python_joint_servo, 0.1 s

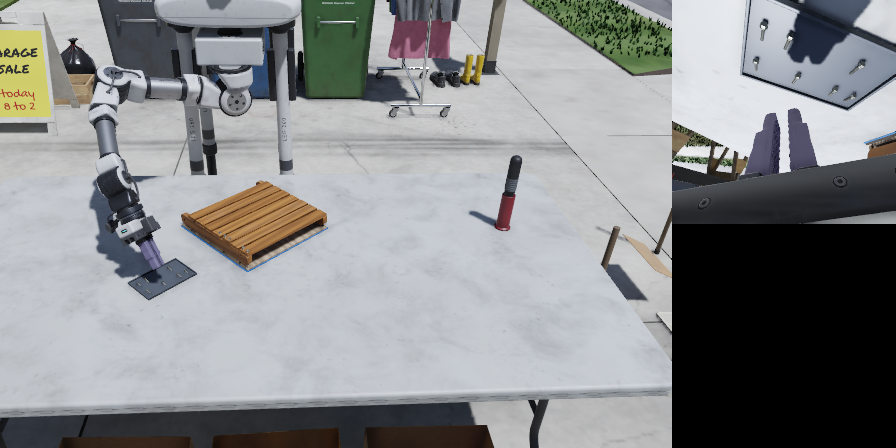R joints 70 106 -113 94 -47 38 102, 806 -156 830, 40 43 -81, -91 28 -30, 10. Torso joints 576. Base. Camera 2018 202 1727, -84 6 -54, 6 100 2
arm.servo_j([1.229, 1.852, -1.968, 1.645, -0.815, 0.670, 1.783])
arm.gripper.move(0.010)
torso.move(0.576)
base.move(0.000, 0.000, 0.000)

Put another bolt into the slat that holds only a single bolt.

arm.servo_j([1.169, 1.876, -2.057, 1.574, -0.729, 0.621, 2.054])
